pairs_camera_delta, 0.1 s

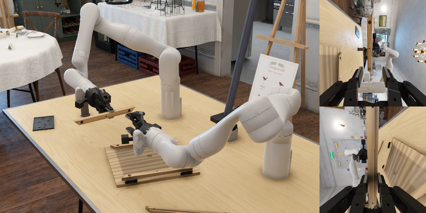R -199 20 1670, 56 47 -68, -10 86 50, 19. L -105 61 1537, -57 -30 77, -2 -93 -38, 46. Camera 821, -2 -93 -37

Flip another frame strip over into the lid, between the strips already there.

R: position x=+51 y=+3 z=-14 rotation rx=-4.3 ry=+1.6 rz=-3.1 grip=-19 | L: position x=+0 y=+0 z=+0
